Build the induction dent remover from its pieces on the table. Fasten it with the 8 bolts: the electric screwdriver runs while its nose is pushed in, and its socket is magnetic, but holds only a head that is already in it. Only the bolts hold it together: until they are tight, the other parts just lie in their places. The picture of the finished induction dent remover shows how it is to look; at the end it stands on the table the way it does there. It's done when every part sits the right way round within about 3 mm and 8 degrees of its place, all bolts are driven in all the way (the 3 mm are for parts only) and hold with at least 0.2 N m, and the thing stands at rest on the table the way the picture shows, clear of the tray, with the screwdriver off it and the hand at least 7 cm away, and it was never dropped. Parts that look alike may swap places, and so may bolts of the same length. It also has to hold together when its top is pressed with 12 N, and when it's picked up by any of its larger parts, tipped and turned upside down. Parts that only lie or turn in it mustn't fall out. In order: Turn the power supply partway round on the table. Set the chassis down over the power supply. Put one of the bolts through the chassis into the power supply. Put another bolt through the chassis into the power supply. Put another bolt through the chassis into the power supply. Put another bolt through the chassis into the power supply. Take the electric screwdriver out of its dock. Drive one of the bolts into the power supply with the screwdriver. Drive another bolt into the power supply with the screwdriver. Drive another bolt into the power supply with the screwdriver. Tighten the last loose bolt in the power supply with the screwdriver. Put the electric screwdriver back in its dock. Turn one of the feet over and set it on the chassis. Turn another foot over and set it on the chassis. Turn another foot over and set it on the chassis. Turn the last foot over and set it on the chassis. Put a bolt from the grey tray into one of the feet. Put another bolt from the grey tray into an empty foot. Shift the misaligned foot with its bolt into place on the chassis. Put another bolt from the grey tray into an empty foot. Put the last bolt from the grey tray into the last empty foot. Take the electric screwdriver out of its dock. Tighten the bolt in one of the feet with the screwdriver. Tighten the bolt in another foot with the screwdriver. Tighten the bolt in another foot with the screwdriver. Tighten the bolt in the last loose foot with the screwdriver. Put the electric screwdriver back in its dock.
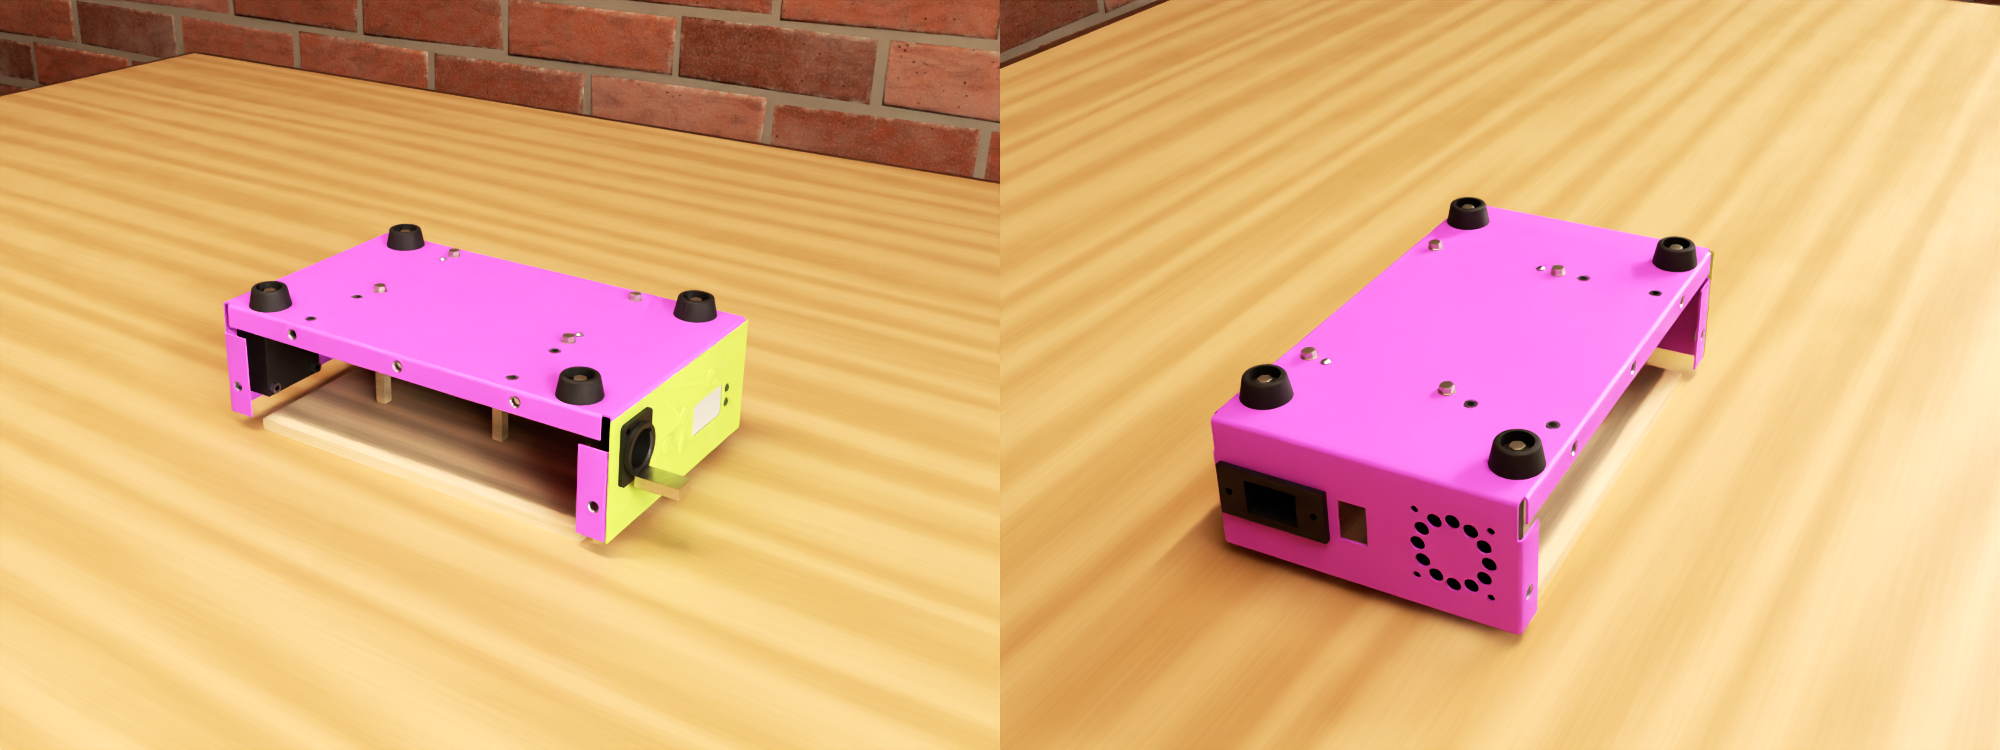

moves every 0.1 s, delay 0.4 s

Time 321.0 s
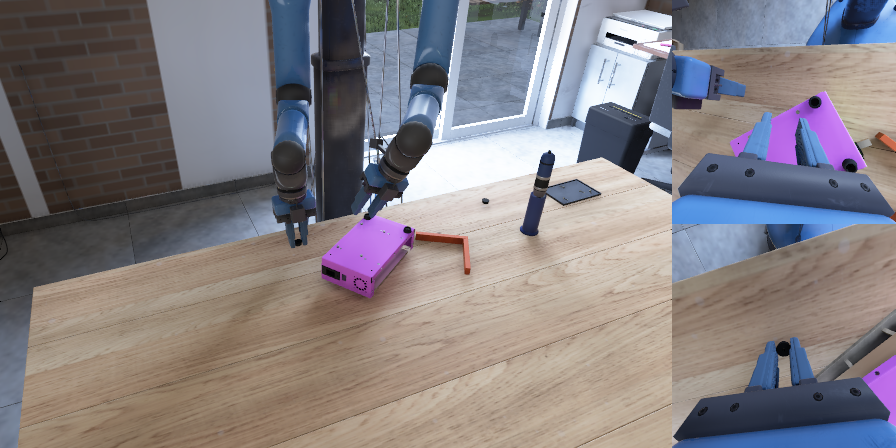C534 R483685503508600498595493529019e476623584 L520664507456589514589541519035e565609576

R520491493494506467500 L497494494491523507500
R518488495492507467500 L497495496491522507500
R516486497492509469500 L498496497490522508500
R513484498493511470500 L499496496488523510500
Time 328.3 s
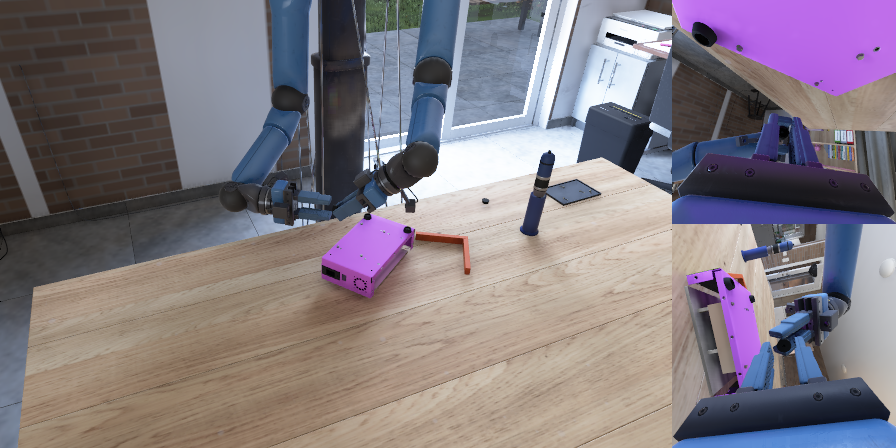C534 R500657500598500478500400500031e474623578 L507660499427567514480499402018e565603567

L500507478469502491500
R499499500 L500506476468501490500
R499500500 L500504476468501489500
R499500500 L501503477468501488500
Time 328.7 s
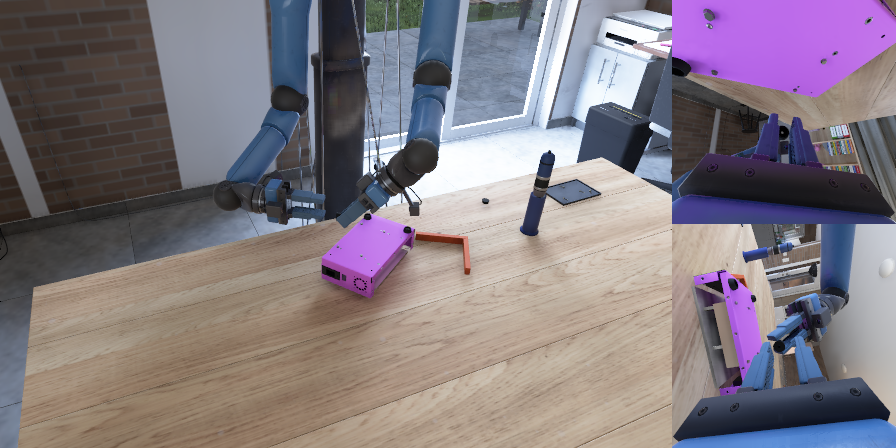C534 R497657501598500479500400500031e474623578 L509663493432573494476470408018e565608574

R498499500 L502501477469502487500
L504499477470503486500
R499500500 L504497477471504485500
R499500501 L505495478473505482500
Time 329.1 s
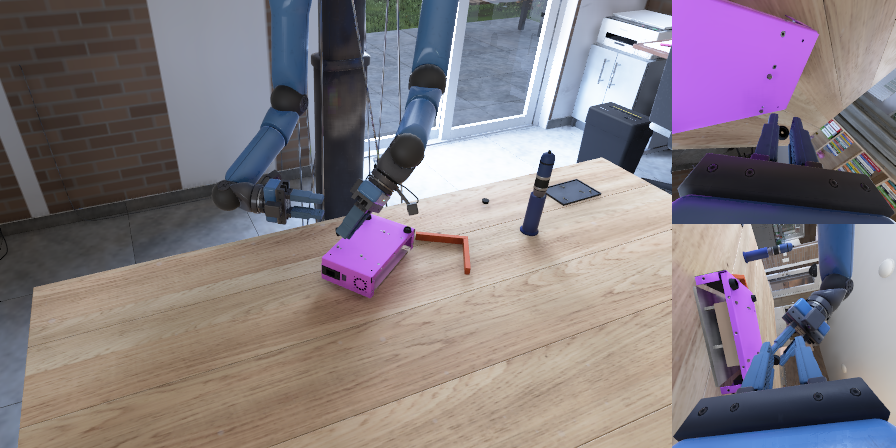C534 R497657501598500479500400500031e474623578 L509666482444573460465436432018e564612582

R499500501 L507494482475507480500
R499500501 L510495489480509477500
R499500500 L514499497486509474500
R499500500 L517504504491510472500
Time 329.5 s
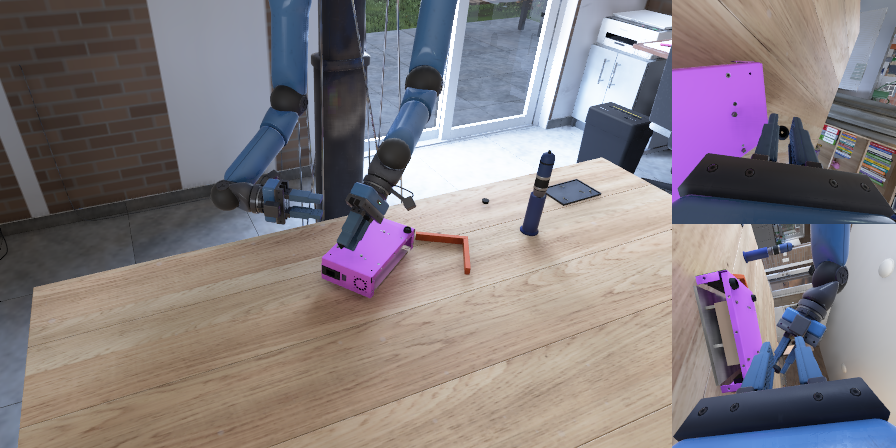C534 R496657501598500478500400500031e474623577 L511665472457560433445423467018e562613585

R498499501 L518508509497511470500
R498499501 L518509510502510470500
R498500500 L517509509505508472500
L514509508506507476500
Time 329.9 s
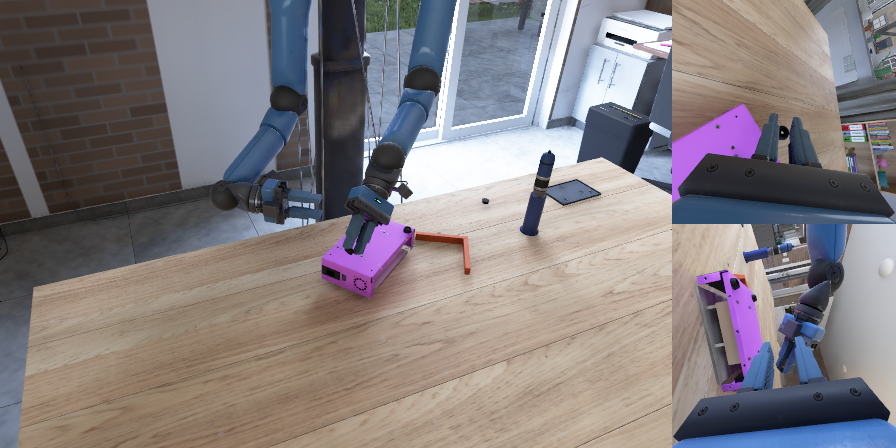C534 R496657501598500478500400500031e473623577 L515663468467555423420441493018e562614586

L509509506506505482500
L505509504504503489500
L502508503
L500506501
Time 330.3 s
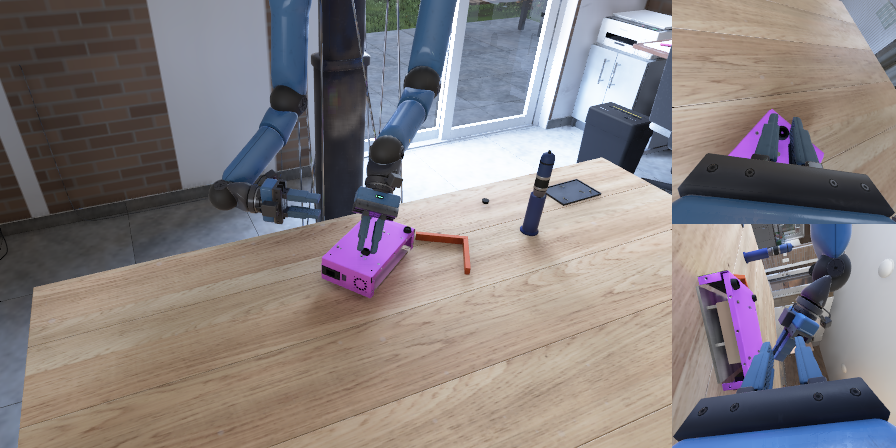C534 R495657501598500479500400500031e473622577 L523667472482567428402482507018e562614587

L500503501500500500500
hold
hold
hold
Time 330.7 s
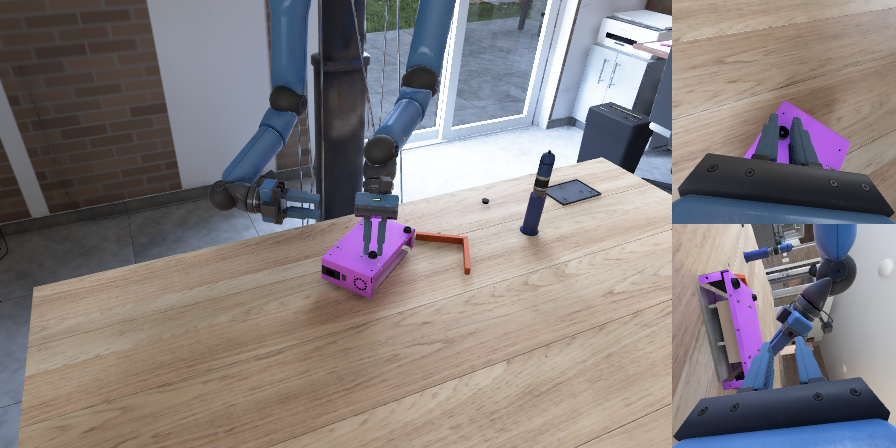C534 R495657501598500479500400500031e473622577 L526671474492574433401499512018e561613586

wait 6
L499500498
L499501492
L498501486
L498501483
L498501484
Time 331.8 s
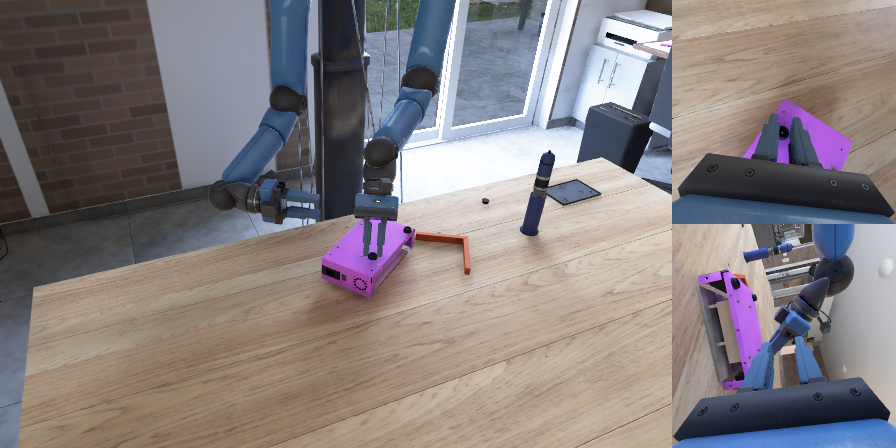C534 R495657501598500479500400500031e473622577 L526671474492574433401500512018e561613586

L499502489
L500503495
R500499501 L500503499
L500502500
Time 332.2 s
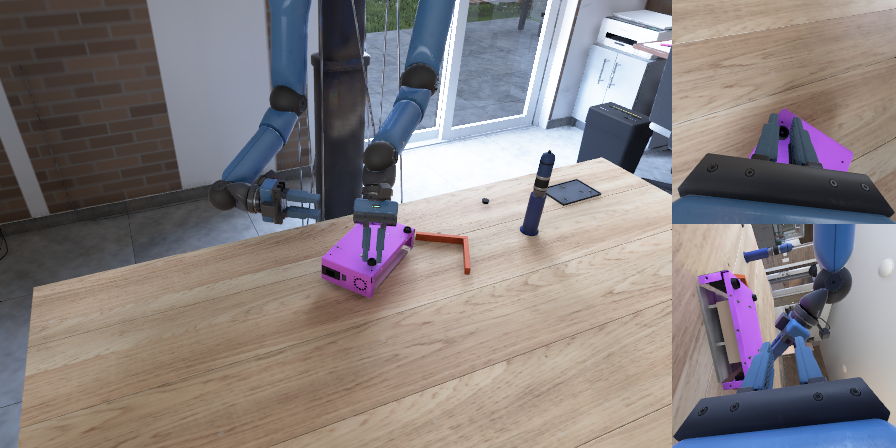C534 R495657501598500479500400500031e473622577 L525672469492574433401500512018e559610580

L501501500
L501500500500500500514
L501500501500500500511
hold
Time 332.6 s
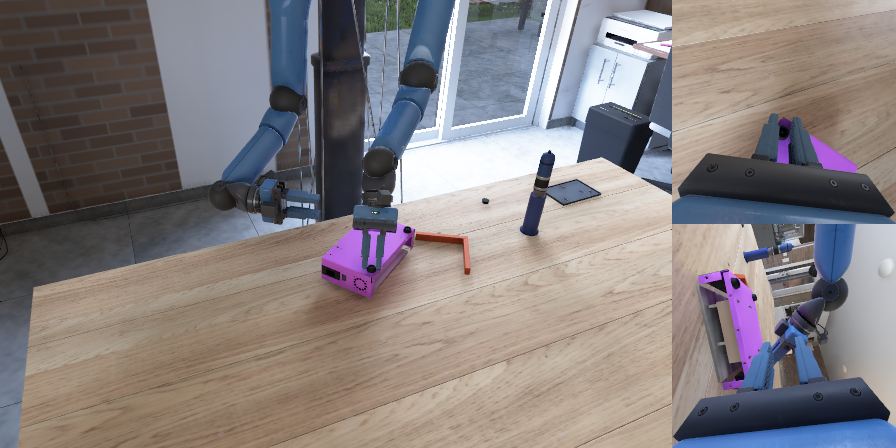C534 R495657501598500479500400500031e473622577 L525674466492574433401500512018e558607576

hold
L500500500
hold
hold
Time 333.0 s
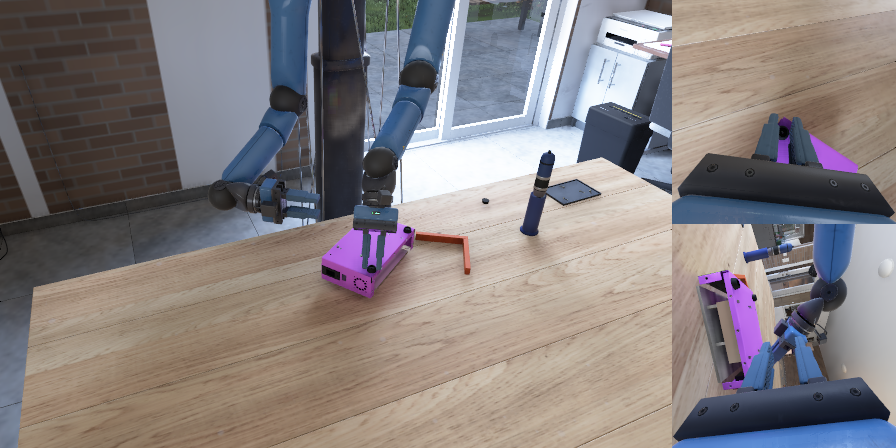C534 R495657501598500479500400500031e473622577 L525674466492574433401499512022e558608576

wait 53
L500499500
L500498500
L500496500
L502493500501499500500
L506491501501497501500
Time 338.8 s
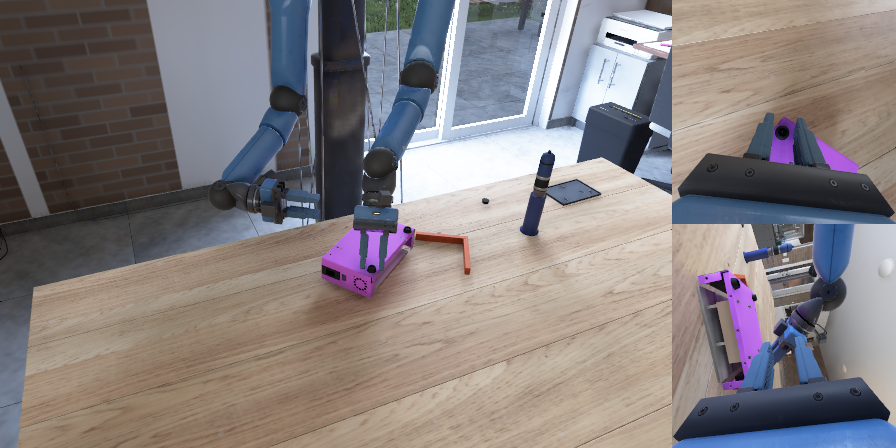C534 R495657501598500479500400500031e473622577 L525674466492574433401499512029e558607576

L516493503501491505500
L527496505503485508503
L539500509504479511500
L548506513505474514507
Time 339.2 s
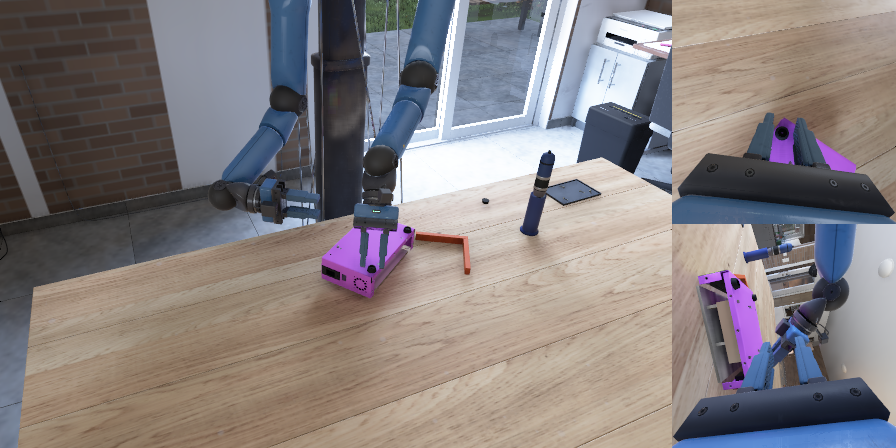C534 R495657501598500479500400500031e473622577 L526671466492574434401499510029e558608577

L550510517505471515500
L547511520505470515506
L545512524505470514500
L543513528505470514500
